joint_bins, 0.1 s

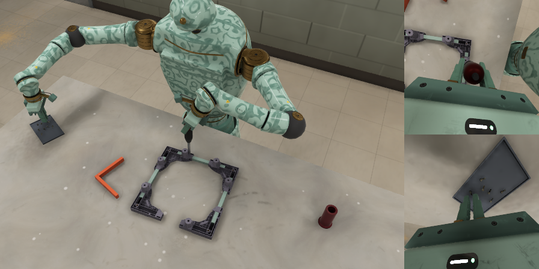R joints 100 71 -93 72 -119 97 -149, 531 -551 29, -1 1 -100, 86 51 0, 8. L joints 99 48 -68 129 130 -97 21, 421 100 174, 0 -43 -90, -100 0 0, 32. Torso joints 183. Base. Camera 1201 548 1134, -60 -30 -74, -44 90 0

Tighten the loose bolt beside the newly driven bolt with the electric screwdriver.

128 128 128 128 128 128 128 21 128 128 128 128 128 128 128 50 128 128 128 128
